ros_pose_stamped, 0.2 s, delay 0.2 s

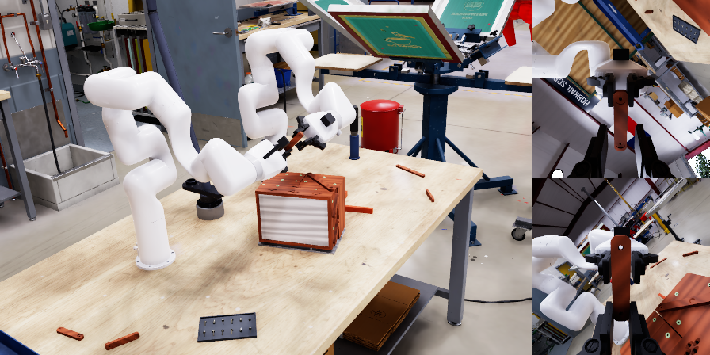R 372 -43 324, 0 100 0, 71 0 -71, 16. L 400 25 350, 0 -100 1, 71 0 -71, 30. Camera 1299 -1315 907, -57 73 -39, 80 59 -7
right_pose: {position: {x: 0.3723, y: -0.0430, z: 0.3235}, orientation: {x: -0.653, y: -0.271, z: -0.271, w: 0.653}}
right_gripper: {position: 0.0162}
left_pose: {position: {x: 0.4003, y: 0.0253, z: 0.3504}, orientation: {x: 0.270, y: 0.651, z: -0.655, w: 0.271}}
left_gripper: {position: 0.0296}

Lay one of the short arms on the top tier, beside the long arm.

right_pose: {position: {x: 0.3724, y: -0.0431, z: 0.3235}, orientation: {x: -0.653, y: -0.271, z: -0.271, w: 0.653}}
right_gripper: {position: 0.0000}
left_pose: {position: {x: 0.3994, y: 0.0100, z: 0.3508}, orientation: {x: 0.270, y: 0.652, z: -0.655, w: 0.271}}
